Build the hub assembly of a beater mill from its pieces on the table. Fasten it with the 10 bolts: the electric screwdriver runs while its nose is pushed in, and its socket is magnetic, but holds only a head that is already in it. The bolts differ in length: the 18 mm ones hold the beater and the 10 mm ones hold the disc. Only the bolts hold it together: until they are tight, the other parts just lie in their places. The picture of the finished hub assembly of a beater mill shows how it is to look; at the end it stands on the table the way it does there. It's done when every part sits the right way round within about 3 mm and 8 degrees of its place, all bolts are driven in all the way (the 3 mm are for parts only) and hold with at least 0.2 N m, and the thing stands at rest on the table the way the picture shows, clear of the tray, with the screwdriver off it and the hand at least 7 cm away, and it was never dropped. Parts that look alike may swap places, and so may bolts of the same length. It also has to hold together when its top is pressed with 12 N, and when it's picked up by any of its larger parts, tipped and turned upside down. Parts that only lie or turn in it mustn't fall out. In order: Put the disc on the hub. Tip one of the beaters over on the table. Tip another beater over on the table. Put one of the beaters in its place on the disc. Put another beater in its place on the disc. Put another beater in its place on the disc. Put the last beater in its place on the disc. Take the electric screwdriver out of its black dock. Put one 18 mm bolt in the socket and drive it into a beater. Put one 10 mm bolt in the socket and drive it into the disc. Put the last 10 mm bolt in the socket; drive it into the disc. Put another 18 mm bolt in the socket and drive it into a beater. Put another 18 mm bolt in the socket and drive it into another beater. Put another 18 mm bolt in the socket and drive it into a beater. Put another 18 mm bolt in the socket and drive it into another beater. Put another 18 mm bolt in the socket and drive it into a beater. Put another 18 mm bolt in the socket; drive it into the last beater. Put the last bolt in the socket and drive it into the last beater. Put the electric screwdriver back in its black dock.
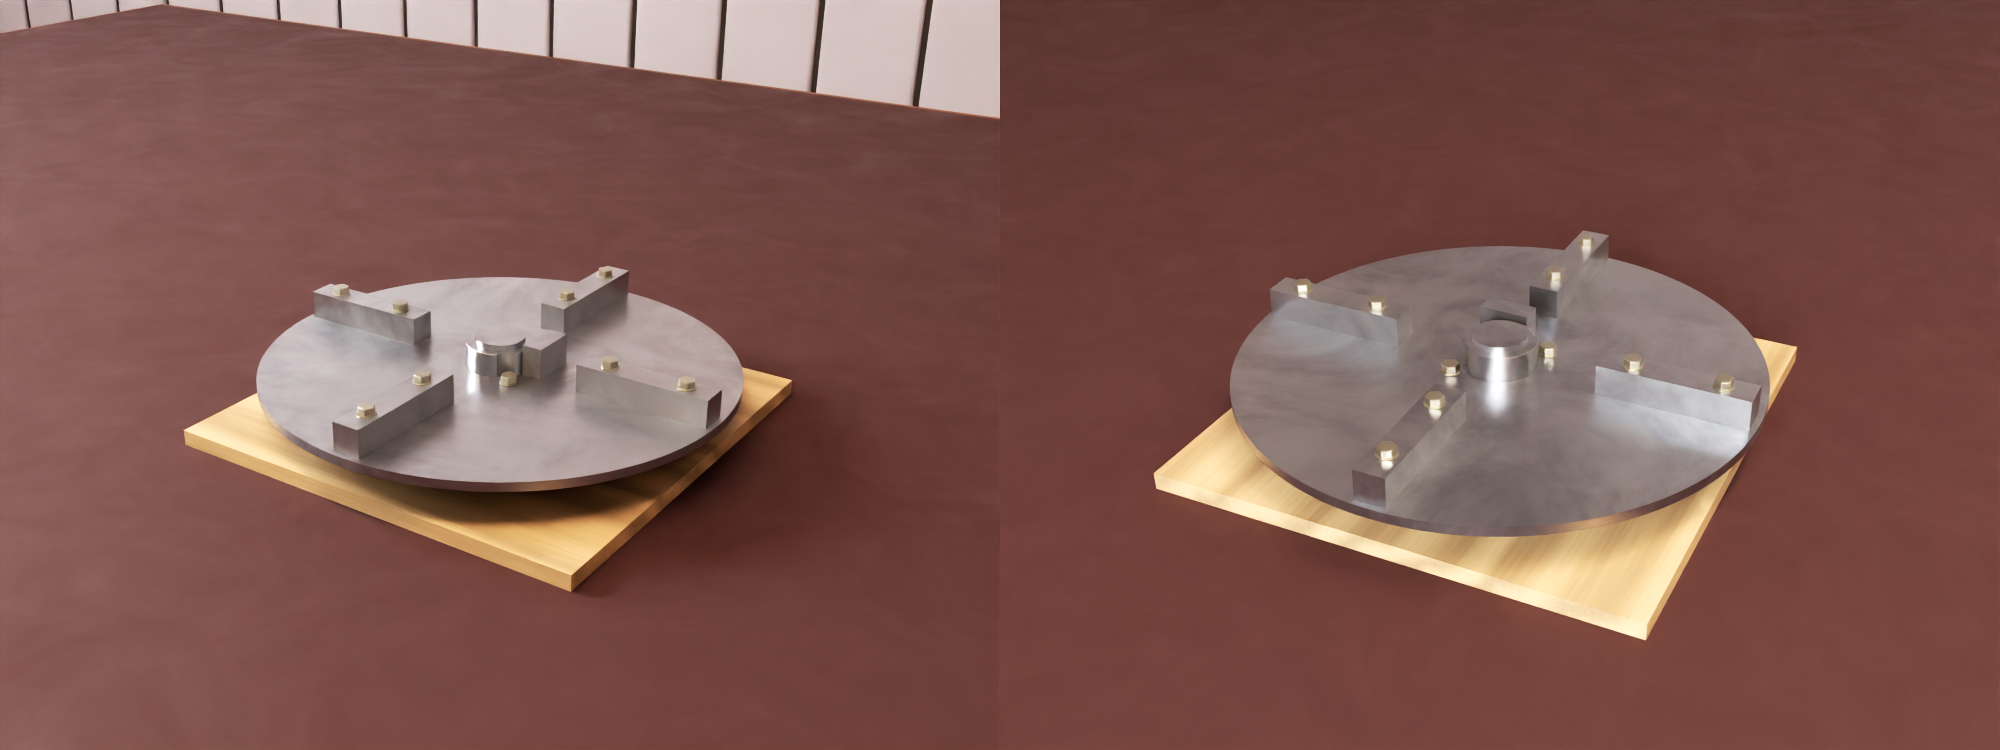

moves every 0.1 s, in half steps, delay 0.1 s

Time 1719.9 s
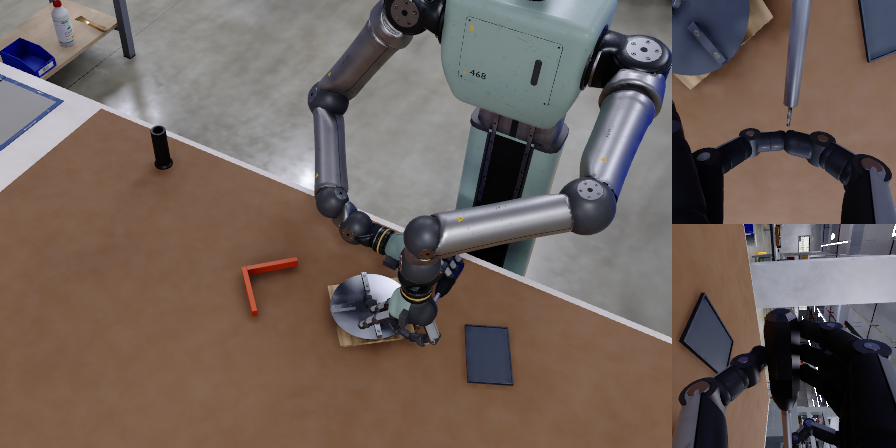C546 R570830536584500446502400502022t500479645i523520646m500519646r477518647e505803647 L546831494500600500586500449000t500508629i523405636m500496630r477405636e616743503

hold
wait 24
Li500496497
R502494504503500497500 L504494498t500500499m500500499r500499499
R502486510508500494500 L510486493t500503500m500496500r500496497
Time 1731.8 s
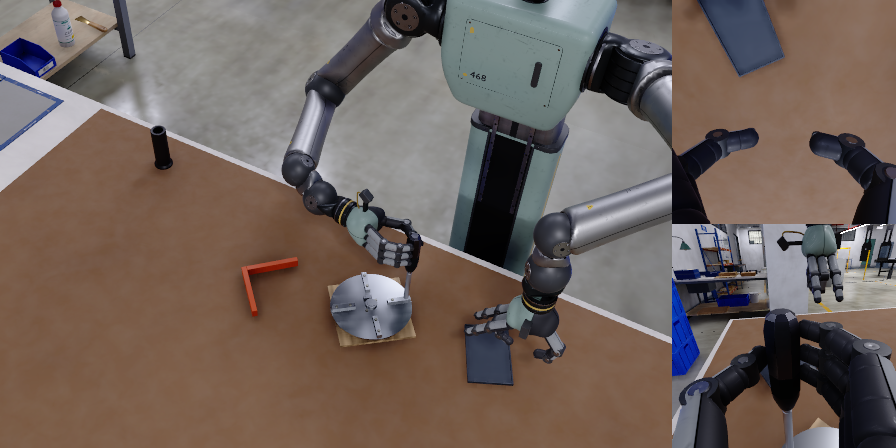C546 R548814539581503442442496419022t500479645i523519646m500519646r477518647e503801655 L598817478500600500586500449041t500530629i523398629m500472631r477397629e664718495

R500506503
hold
R500508503
hold
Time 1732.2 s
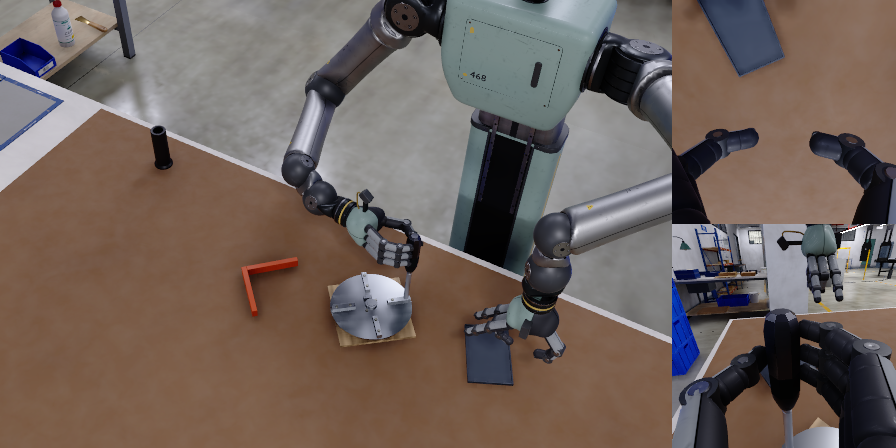C546 R548814539581503442442496419022t500479645i523519646m500519646r477518647e503801655 L598817478500600500586500449041t500530629i523398629m500472631r477397629e664718495

hold
hold
hold
hold
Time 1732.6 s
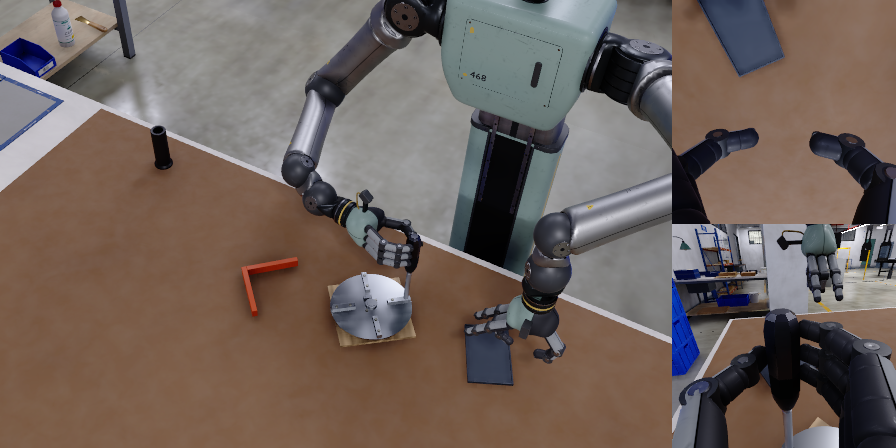C546 R548815539581503442442496419022t500479645i523519646m500519646r477518647e503801655 L598817478500600500586500449041t500530629i523398629m500472631r477397629e664718495

R503508503
hold
hold
hold
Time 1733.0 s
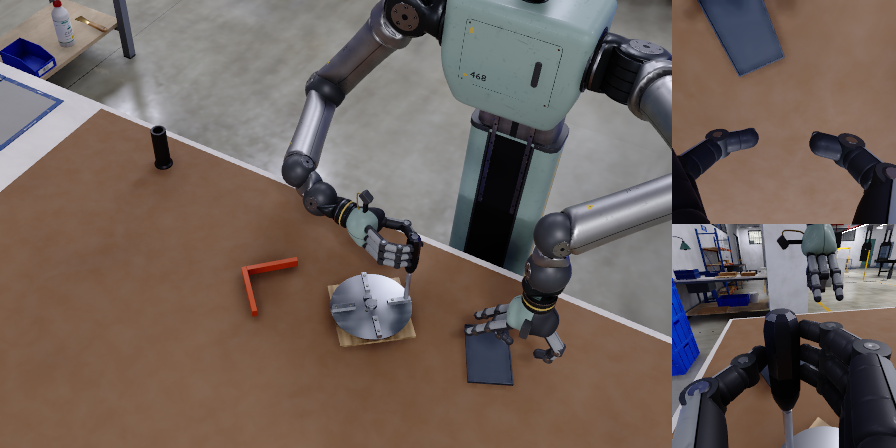C546 R548815539581503442442496418023t500480644i523521647m500520647r477520647e503801655 L598817478500600500586500449041t500530629i523398629m500472631r477397629e664718495

Rt500525489m500485494r500483493
Rt500523490i500481492m500483493
R500508503t500525489i500482493m500485494
Ri500483494m500486495r500484494
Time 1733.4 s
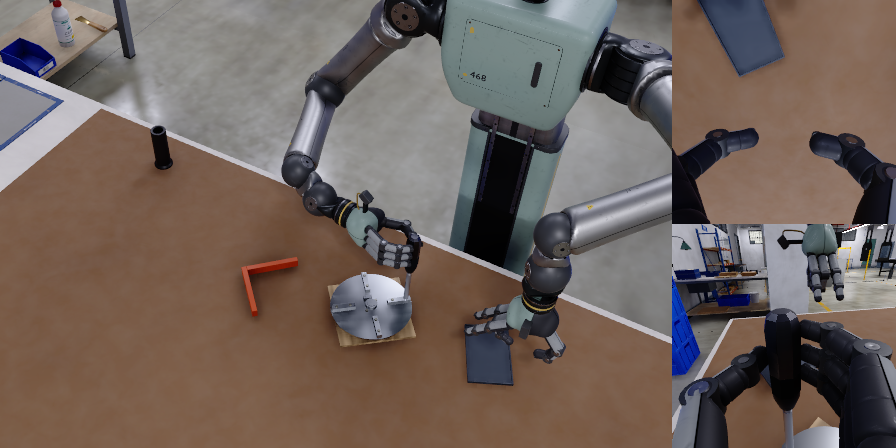C546 R548815539582503442442496418022t500479645i523520646m500519646r477519647e503801655 L598817478500600500586500449041t500530629i523398629m500472631r477397629e664718495

Ri500484494
hold
hold
hold
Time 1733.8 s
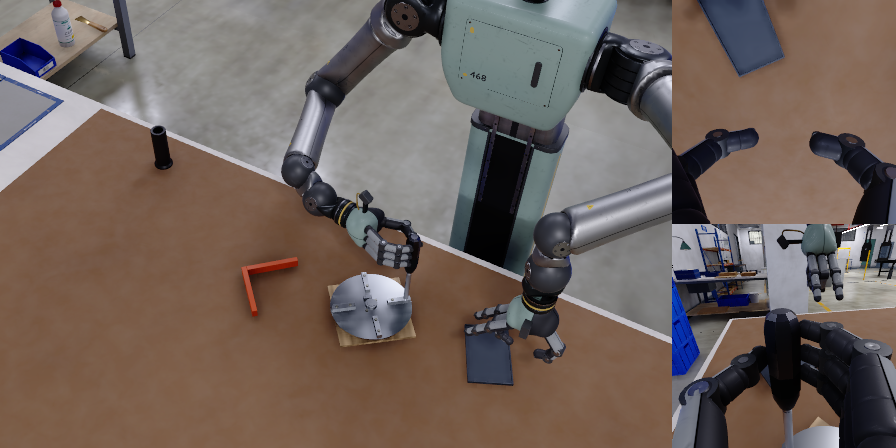C546 R548815539581503442442496419022t500479645i523520646m500519646r477519647e503801655 L598817478500600500586500449041t500530629i523398629m500472631r477397629e664718495

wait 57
Ri500484495
hold
hold
hold
hold
R503506503501500501500
hold
R500508503
R500508503
Ri500484494
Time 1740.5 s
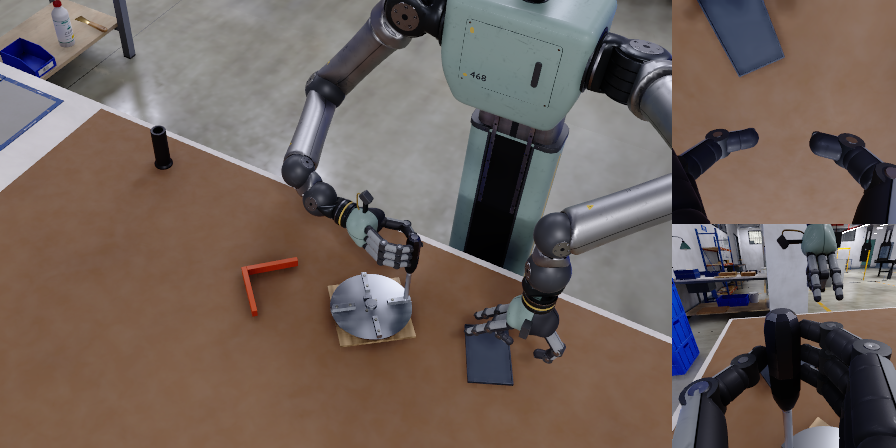C546 R548815539581503442442496419022t500479645i523520646m500519646r477519647e503801655 L598817478500600500586500449041t500530629i523398629m500472631r477397629e664718495

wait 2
R502504504
R502500504
R502494504m500486495
R500488503
R499478501
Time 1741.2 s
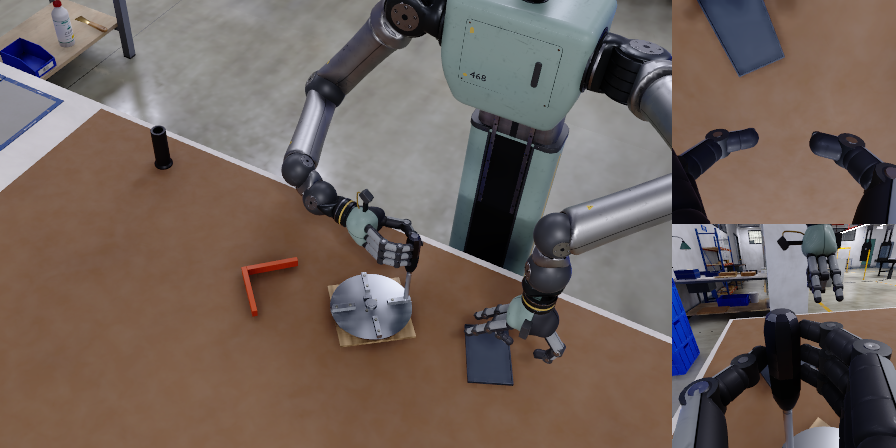C546 R548814540581503442442496418022t500479645i523520646m500519646r477519647e503801656 L598817478500600500586500449041t500530629i523398629m500472631r477397629e664718495

R496464504
R490458516500504500500
R484458529500508500500
R474462542500510500500
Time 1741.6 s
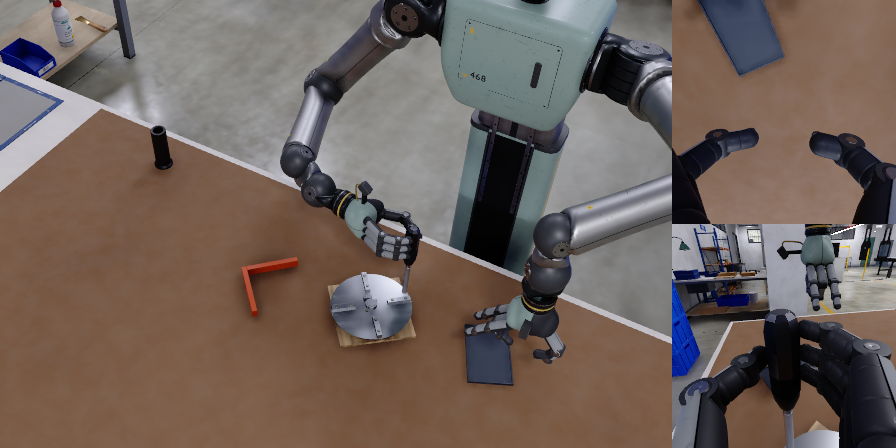C546 R546808541581504441441496419022t500479645i523519646m500519646r477519647e502800658 L598817478500600500586500449041t500530629i523398629m500472631r477397629e664717495

R463462553500512500500
R459464560499516499500
R458466565499518499500i500485495
R453466566499518499500
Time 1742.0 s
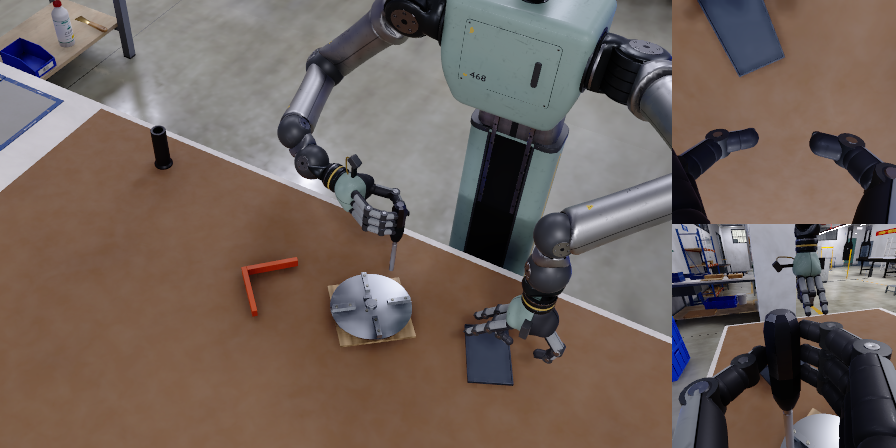C546 R537799553573504432432496427022t500479645i523519646m500519646r477519647e505793678 L598817478500600500586500449041t500530629i523398629m500472631r477397629e664718495

R453466566500516500500
R455466568500516500500
R458468567499516499500
R458472567499516499500
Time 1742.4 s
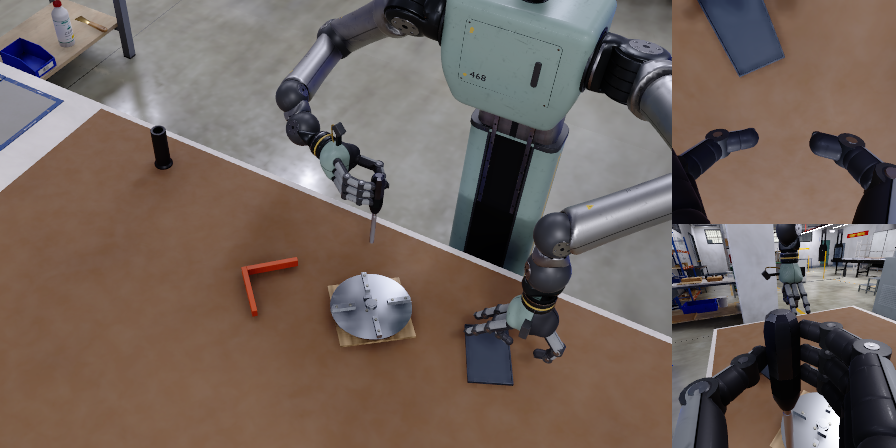C546 R527792567564504423424497436022t500479645i523520646m500519646r477519647e513785694 L598817478500600500586500449041t500530629i523398629m500472631r477397629e664718495

R456476566499512499500
R460484559499508499500
R463492550499506499500
R464498549
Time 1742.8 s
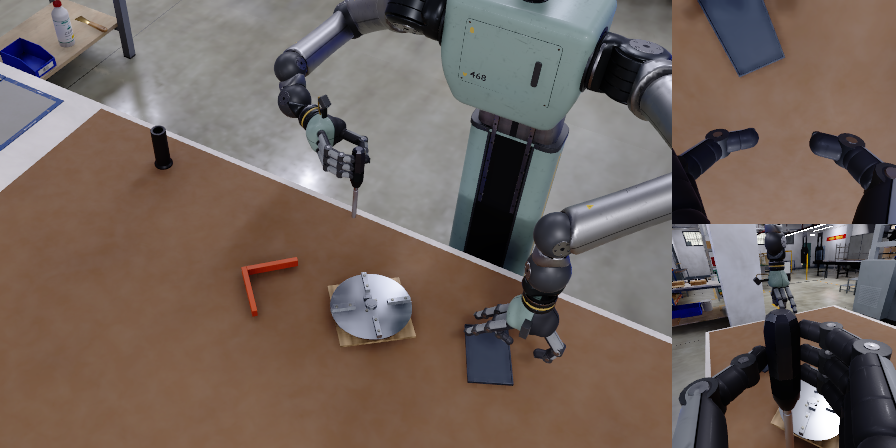C546 R517788580557504418418497442022t500479645i523519646m500519646r477519647e521779703 L598817478500600500586500449041t500530629i523398629m500472631r477397629e664718495

R469500547
R474500542500500500500
R481500532
R488502521
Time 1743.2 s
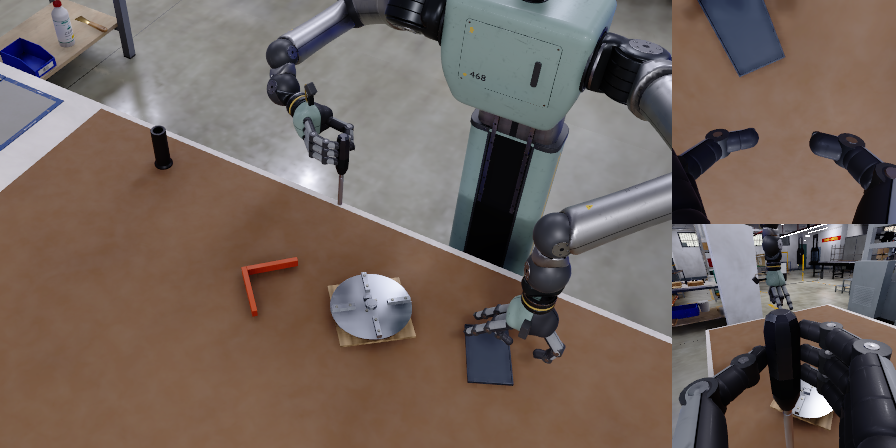C546 R510788589556504418418497443022t500479645i523519646m500519646r477519647e521774707 L598817478500600500586500449041t500530629i523398629m500472631r477397629e663718495

R493500513
R497500506e498504496
hold
hold
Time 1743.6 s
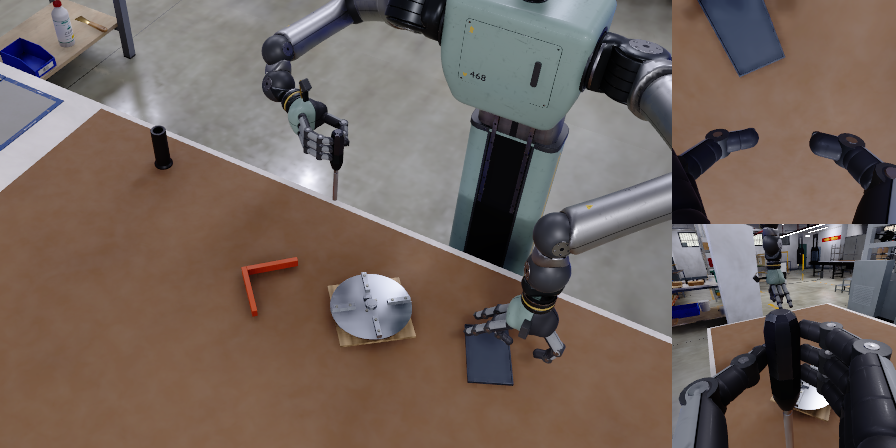C546 R508789591557503418418497443022t500479645i523519646m500519646r477519647e521774707 L598817478500600500586500449041t500530629i523398629m500472631r477397629e663717495

hold
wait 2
B500496500
B500488500
B500480500
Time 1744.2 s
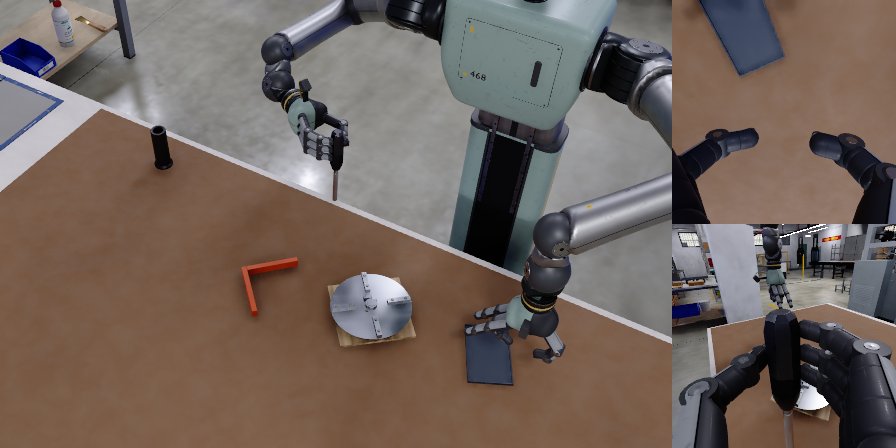C546 R508789591557504418418497443022t500479645i523519646m500519646r477519647e521774707 L598817478500600500586500449041t500530629i523398629m500472631r477397629e663717495

B500473499
B499465499
B499458499
B499453499
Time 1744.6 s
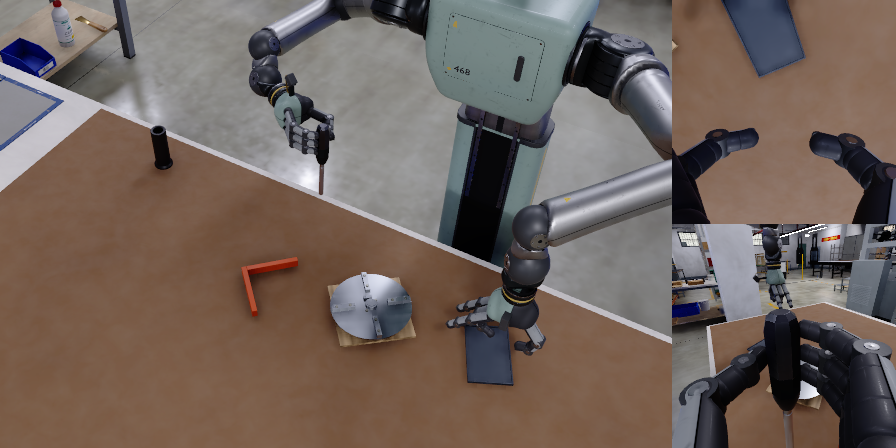C546 R496789598556504418418497443022t500479645i523519646m500519646r477519647e507774715 L586817485500600500586500449041t500530629i523398629m500472631r477397629e649717503

B499447498
R500498503 B499442498
B499439498
B499436498
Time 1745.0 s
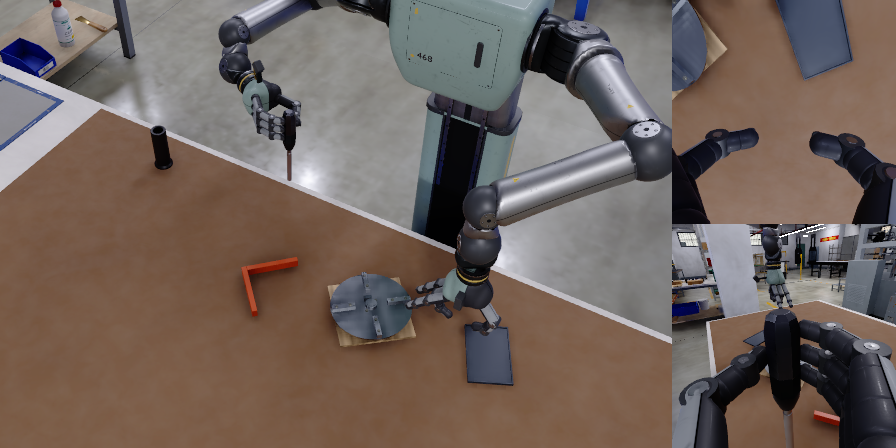C546 R479789609556504417417497444022t500479645i523519646m500519646r477519647e492774725 L567817495500600500586500449041t500530629i523398629m500472631r477397629e633717512

B499433498
B499431498
B499429498
B500431499
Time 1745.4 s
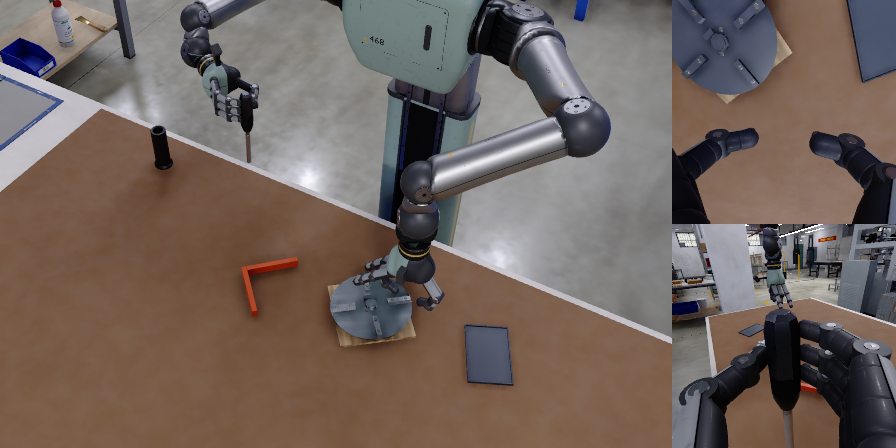C546 R453789624556504417417497444022t500479645i523519646m500519646r477519647e468774740 L541817510500600500586500448041t500530629i523398629m500472631r477397629e607717526

B500431499
B499432498
B499437498
B499440498
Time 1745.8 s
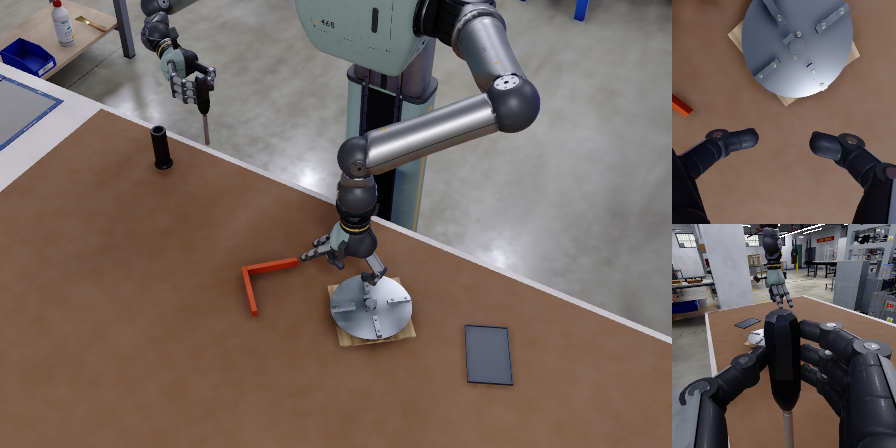C546 R424789642555503417417497445022t500479645i523519646m500519646r477519647e437774758 L511817527501600500585499448041t500530629i523398629m500472631r477397629e575717544

B499444499
B499450499
B499455498
B499462498
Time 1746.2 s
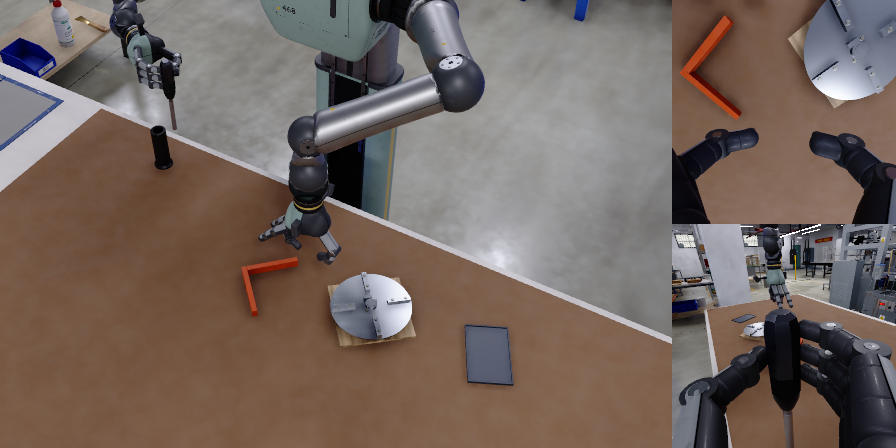C546 R404789654555503416417497445022t500479645i523519646m500519646r477519647e418774770 L491817539500600500585499447041t500530629i523398629m500472631r477397629e555718555

B500469499
B500477500
B500484500
B500492500
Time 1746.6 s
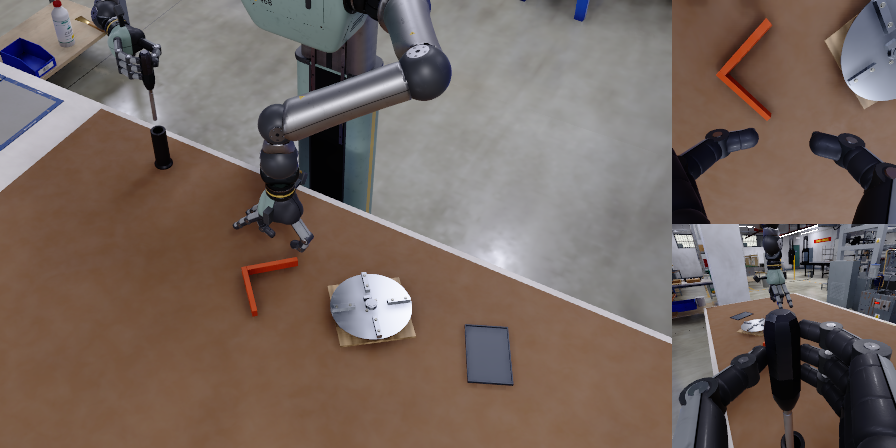C546 R394789660555503416416497445022t500479645i523519646m500519646r477519647e410774775 L480817545500600500585499447041t500530629i523398629m500472631r477397629e547718560

hold
hold
hold
hold
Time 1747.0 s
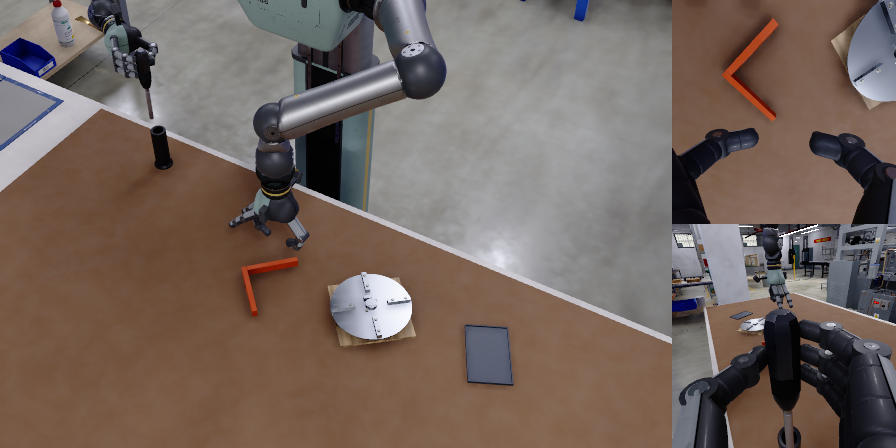C546 R393789661555503416416497445022t500479645i523519646m500519646r477519647e408774776 L479817546500600500585500447041t500530629i523398629m500472631r477397629e545718561

hold
hold
hold
hold
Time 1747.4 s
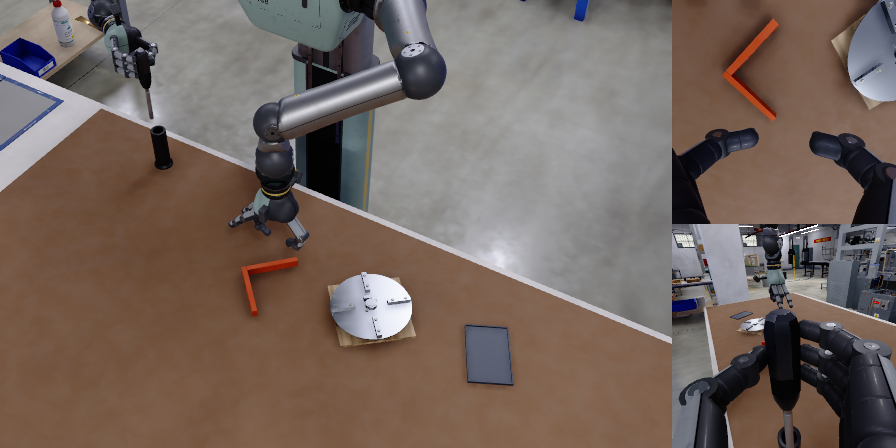C546 R392789661555503416416497445022t500479645i523519646m500519646r477519647e408774776 L479817546500600500585500447041t500530629i523398629m500472631r477397629e545717561

hold
hold
hold
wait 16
R504498498
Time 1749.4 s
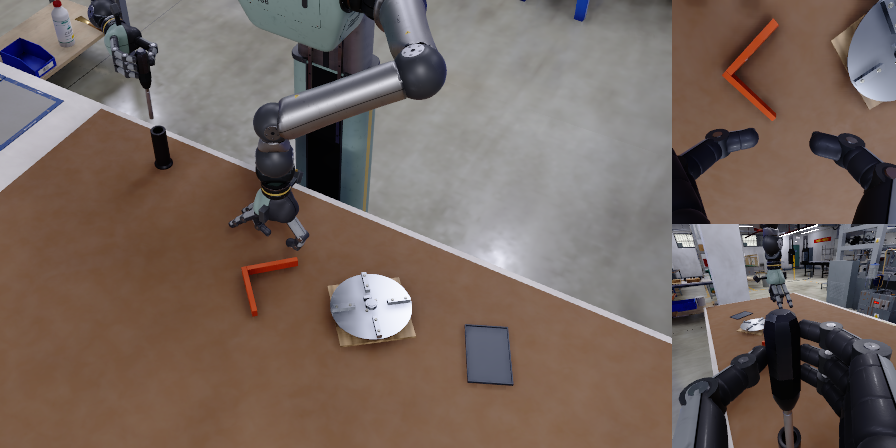C546 R392789661555503416416497445022t500479645i523519646m500519646r477519647e408774776 L479817546500600500585500447041t500530629i523398629m500472631r477397629e545717561

R506498494
R508498488
R511500486500498500500
R514502483500498497500
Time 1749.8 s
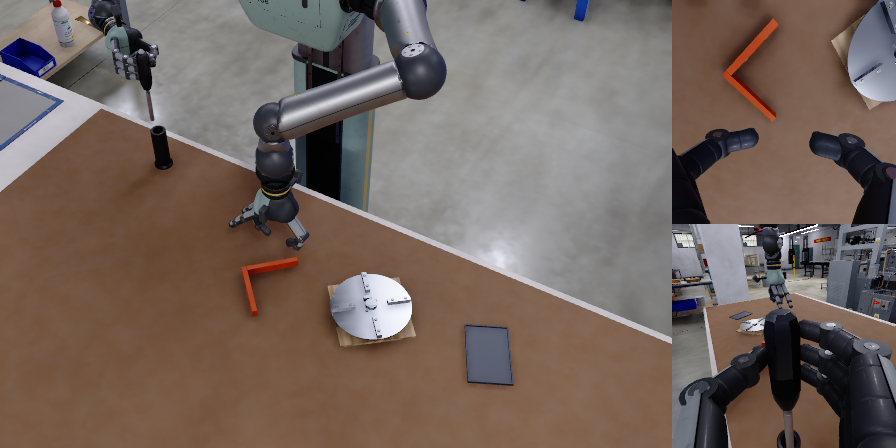C546 R393789659555503416416497445022t500479645i523519646m500519646r477519647e408775776 L479817546500600500585500447041t500530629i523398629m500472631r477397629e545717561

R514502483500498497500
R512500487
R508498491
R504498496
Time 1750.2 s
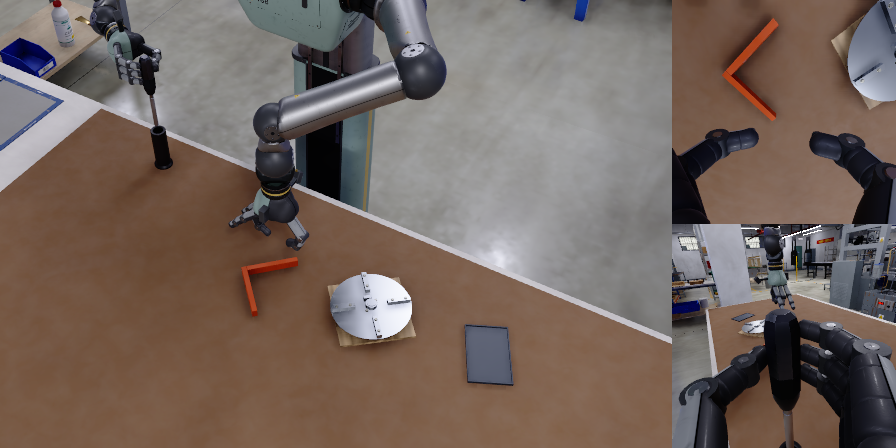C546 R396790656556503417417498444022t500479645i523519646m500519646r477519647e407777774 L479817546500600500585500447041t500530629i523398629m500472631r477397629e545717561

R503498500
hold
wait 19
R503502503
R503504503
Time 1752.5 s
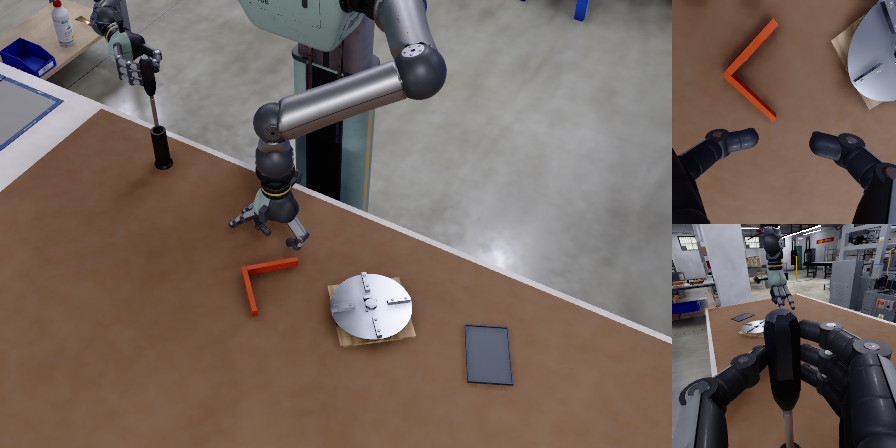C546 R396790655556503417417498444022t500479645i523519646m500519646r477519647e407777774 L479817546500600500585500447041t500530629i523398629m500472631r477397629e545717561

R503504503
R504506501
R503514500
R503520500
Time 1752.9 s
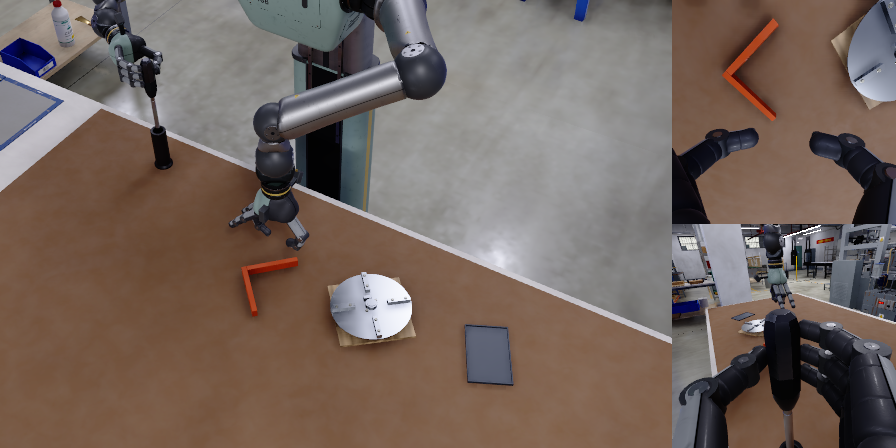C546 R396792656556503417417498444022t500479645i523519646m500519646r477519647e407777774 L479817546500600500585500447041t500530629i523398629m500472631r477397629e545717561

R501528501
R503536503
R504542501
R504546501
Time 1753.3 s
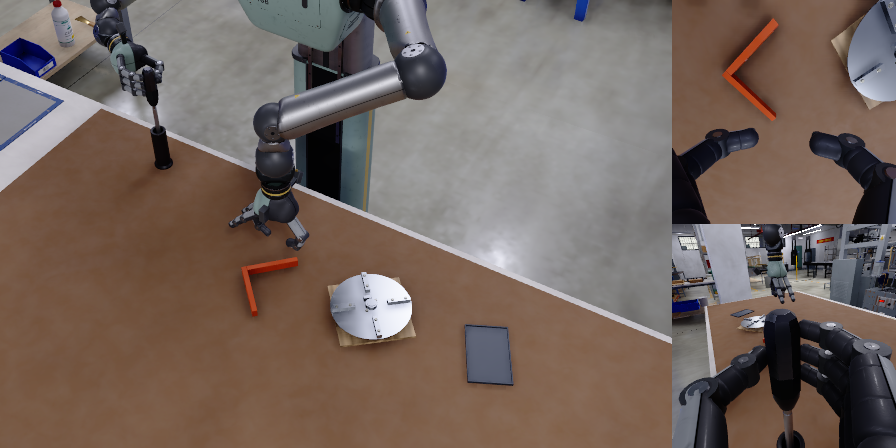C546 R396799656556503417417498444022t500479645i523519646m500519646r477519647e406778773 L479817546500600500585500447041t500530629i523398629m500472631r477397629e545717561

R503550500
R501552499
R500552500
R500546503
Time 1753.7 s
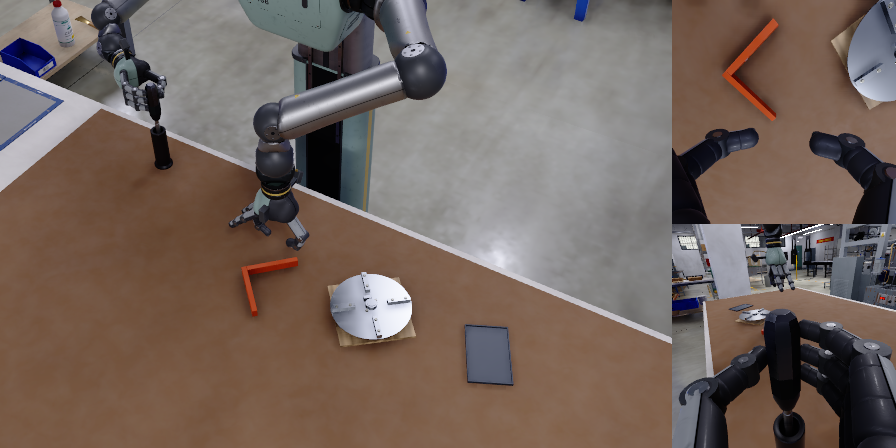C546 R396812655556502417417498444022t500479645i523519646m500519646r477519647e402779770 L479817546500600500585500447041t500530629i523398629m500472631r477397629e545717561

R502538504
R501528501
R503520503
R503512503
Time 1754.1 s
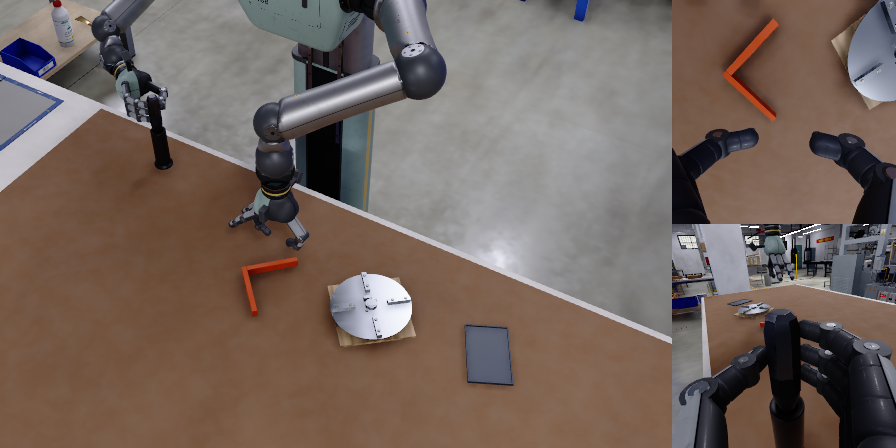C546 R396819655556502417417498444022t500479645i523519646m500519646r477519647e401780769 L479817546500600500585500447041t500530629i523398629m500472631r477397629e545717561

R501510501
R503508500
R503504500
hold
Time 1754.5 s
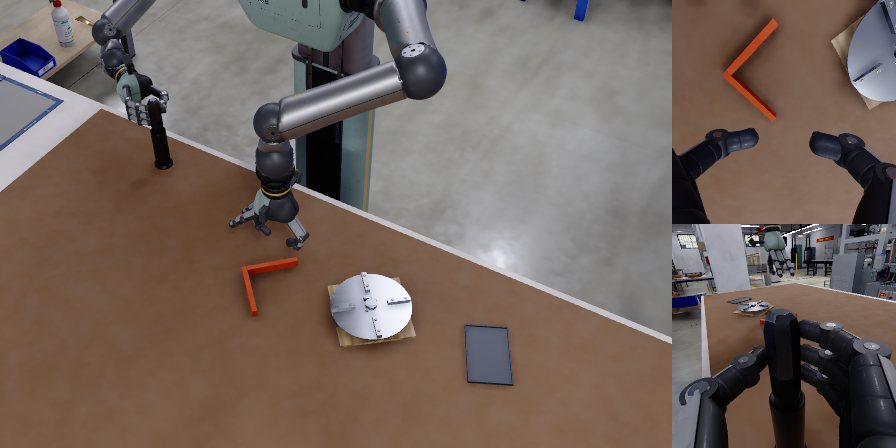C546 R396821655556503417417498444022t500479645i523519646m500519646r477519647e400780768 L479817546500600500585500447041t500530629i523398629m500472631r477397629e545717561

hold
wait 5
R503500500t500522491i500487496m500488496r500486495
Rt500510497i500495498m500495498r500494498
R503500503t500499500i500501500m500501500r500501500
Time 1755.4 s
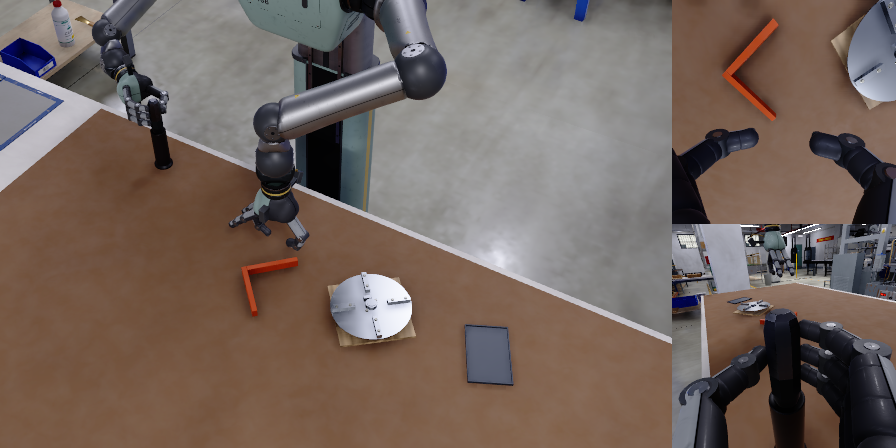C546 R396821655556503417417498444023t500479645i523520646m500519646r477519647e400780768 L479817546500600500585500447041t500530629i523398629m500472631r477397629e545717561

hold
Rt500499500
Ri500501500m500501500r500501500
Rt500498500i500502500m500502500r500502500
Rt500494500i500506500m500506500r500507500
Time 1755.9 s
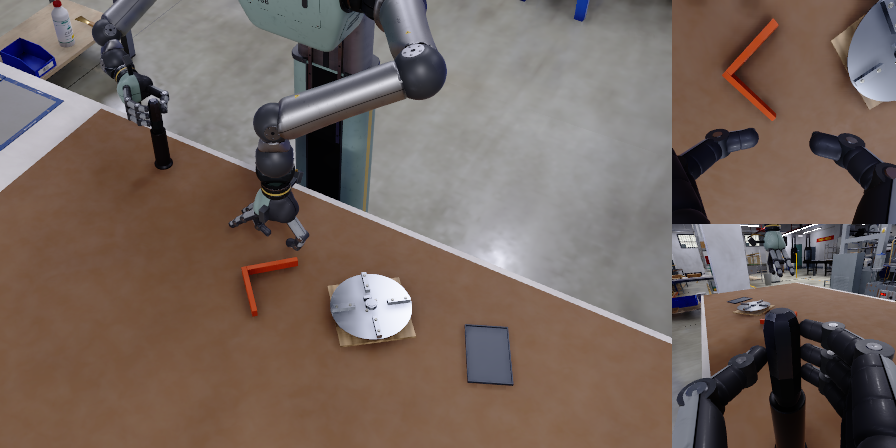C546 R396821656556503417417498444027t500476645i523522646m500522646r477522647e400780768 L479817546500600500585500447041t500530629i523398629m500472631r477397629e545717561

Rt500489499i500510500m500510500r500510499
Rt500488499i500512500m500512500r500512499
Rt500488500i500512500m500512500r500512500
hold
